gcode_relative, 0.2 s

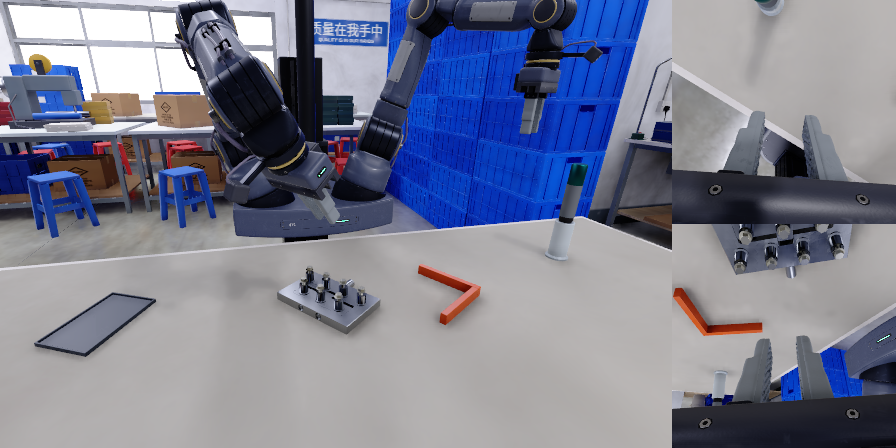R 525 -58 183, -33 49 -81, -83 -56 0, 20. L 368 442 293, 0 -1 -100, 50 -86 1, 31. Base. Camera 1046 -164 369, -91 22 -36, 23 97 0

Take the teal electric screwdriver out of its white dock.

T1 G91 G1 X-22.8 Y-39.7 Z-1.6 A-3.3 B-2.3 C3.1 S19.6
T2 G91 G1 X28.5 Y32.9 Z-15.0 A0.0 B0.0 C0.0 S45.4
